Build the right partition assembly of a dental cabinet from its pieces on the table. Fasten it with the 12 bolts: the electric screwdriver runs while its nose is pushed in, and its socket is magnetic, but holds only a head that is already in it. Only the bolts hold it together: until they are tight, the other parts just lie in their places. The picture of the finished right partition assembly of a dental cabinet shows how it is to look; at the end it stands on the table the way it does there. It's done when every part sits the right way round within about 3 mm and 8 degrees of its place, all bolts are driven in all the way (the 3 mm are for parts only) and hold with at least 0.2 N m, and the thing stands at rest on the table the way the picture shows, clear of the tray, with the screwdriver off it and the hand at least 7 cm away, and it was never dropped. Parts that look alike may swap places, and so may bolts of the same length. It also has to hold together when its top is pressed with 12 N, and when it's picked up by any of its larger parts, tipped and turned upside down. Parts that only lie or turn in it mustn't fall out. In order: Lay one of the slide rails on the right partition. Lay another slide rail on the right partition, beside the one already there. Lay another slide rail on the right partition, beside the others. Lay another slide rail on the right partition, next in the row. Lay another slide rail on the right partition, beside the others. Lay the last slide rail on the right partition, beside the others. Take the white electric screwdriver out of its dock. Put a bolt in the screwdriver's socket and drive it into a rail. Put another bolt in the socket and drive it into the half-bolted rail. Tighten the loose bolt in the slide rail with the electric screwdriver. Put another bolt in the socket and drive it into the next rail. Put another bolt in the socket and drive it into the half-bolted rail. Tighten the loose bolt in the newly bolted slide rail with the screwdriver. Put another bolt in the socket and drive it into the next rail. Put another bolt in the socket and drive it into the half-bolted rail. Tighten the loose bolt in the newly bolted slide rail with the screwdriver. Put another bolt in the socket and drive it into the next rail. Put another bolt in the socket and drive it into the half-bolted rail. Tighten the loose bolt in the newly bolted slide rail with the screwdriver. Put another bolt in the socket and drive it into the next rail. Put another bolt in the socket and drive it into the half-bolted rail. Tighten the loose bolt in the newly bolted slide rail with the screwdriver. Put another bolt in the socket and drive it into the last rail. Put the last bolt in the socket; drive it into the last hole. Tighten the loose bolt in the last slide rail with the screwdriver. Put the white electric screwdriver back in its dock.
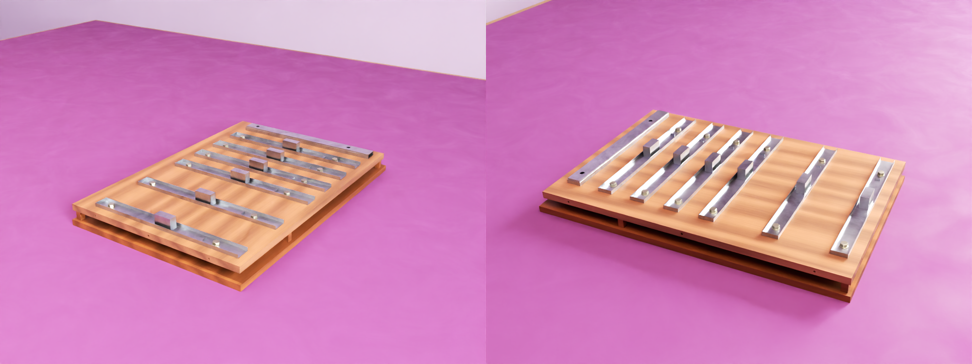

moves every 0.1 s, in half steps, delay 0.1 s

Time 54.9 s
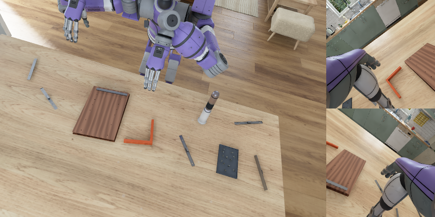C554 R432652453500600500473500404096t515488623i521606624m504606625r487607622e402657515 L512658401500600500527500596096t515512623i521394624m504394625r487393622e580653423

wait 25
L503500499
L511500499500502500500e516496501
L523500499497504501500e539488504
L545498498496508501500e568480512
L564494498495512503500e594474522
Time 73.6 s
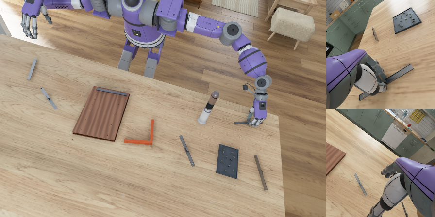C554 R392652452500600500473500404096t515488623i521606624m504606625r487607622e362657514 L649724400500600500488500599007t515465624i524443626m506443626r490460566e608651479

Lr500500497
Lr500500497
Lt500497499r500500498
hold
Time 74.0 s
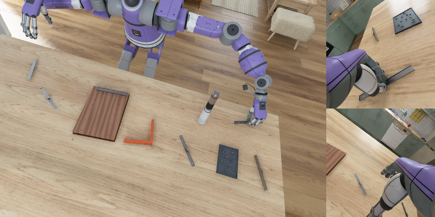C554 R392652452500600500473500404096t515488623i521606624m504606625r487607622e362657514 L649724400500600500488500599005t515466624i524446625m506445625r490460562e608651479

Lr500499499
hold
hold
hold
Lt501497499
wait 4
L498500499
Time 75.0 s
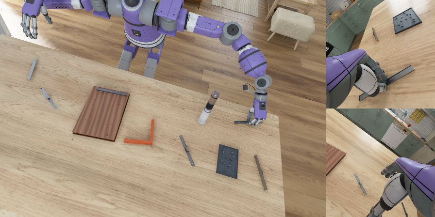C554 R392652452500600500473500404096t515488623i521606624m504606625r487607622e362657514 L649724400500600500488500599005t515465624i524445626m506445625r490459561e608651479

L498496499
L500490500
L500480500
L496468501500502500500
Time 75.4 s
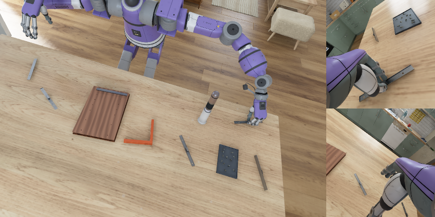C554 R392652452500600500473500404096t515488623i521606624m504606625r487607622e362657514 L649723400500600500488500599005t516465624i524445626m506445625r490459561e608650480

L489454503500506500500
L480436504500510500500
L467422504499516502500t500497500
L461410504499520502500
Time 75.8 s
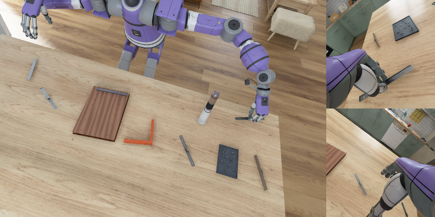C554 R392652452500600500473500404096t515488623i521606624m504606625r487607622e362657514 L646711400500600500493500600005t516465624i524445626m506445625r490459561e609645486

L457404503500522500500
L457402503500524500500
L459404503500524500500
L457406503501526503500
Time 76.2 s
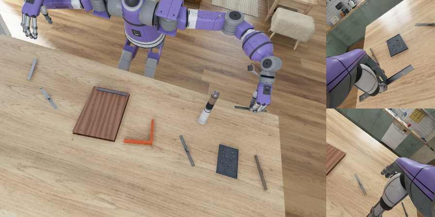C554 R392652452500600500472500404096t515488623i521606624m504606625r487607622e362657514 L637691401501600499510500600005t515465624i524445626m506445625r490459561e609641491

L454406504501526503500
L453410503500526500500
L450406505500526500500
L448412506501528503500
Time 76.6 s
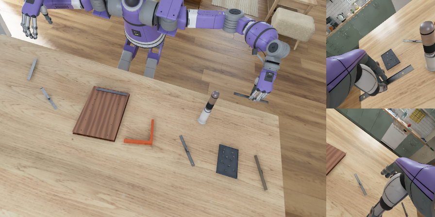C554 R392652452500600500473500404096t515488623i521606624m504606625r487607622e362657514 L627671402501600499529500596005t515465624i524445626m506445625r490459561e609639490

L442422508501530503500
L432442509500536500500
L417462508500544500500
L408480512501550503500
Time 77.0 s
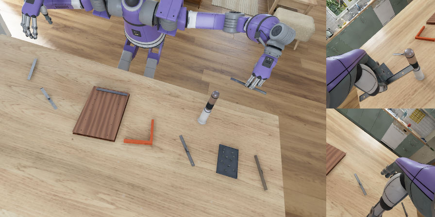C554 R392652452500600500473500404096t515488623i521606624m504606625r487607622e362657514 L611655404501600499555500583005t515465624i524445626m506445625r490459561e608639485

L403494512501552503500
L399500513499554502500
L393502513502558501500t501497499
L393502513502556501500
